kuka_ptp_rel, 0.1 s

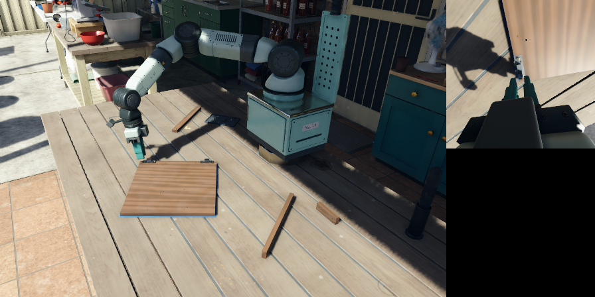R joints 48 80 55 78 117 -62 48, 522 -195 45, -9 7 -99, 50 87 2, 16. Camera 830 963 729, -43 -75 -49, -87 50 0

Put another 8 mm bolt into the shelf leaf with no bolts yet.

PTP_REL {A1 2.58, A2 -1.44, A3 -0.43, A4 3.52, A5 -0.72, A6 1.63, A7 0.80}
GRIP(24.0)
